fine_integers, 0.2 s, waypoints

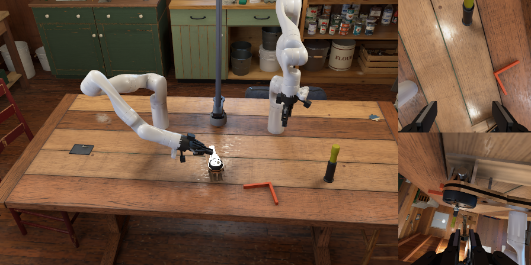R 442 -18 902, -5 93 -38, -97 -14 -22, 13. L 369 341 1051, 0 0 -100, 96 -29 0, 81. Camera 1814 137 2060, -79 -11 -60, -11 99 -4
44196,-1811,90201,-16628,12337,8950,1334,36899,34068,105059,25234,18680,37,8055

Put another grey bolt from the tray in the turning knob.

44588,-82,89670,-16004,12816,9398,788,36895,34075,105055,25225,18680,29,8055
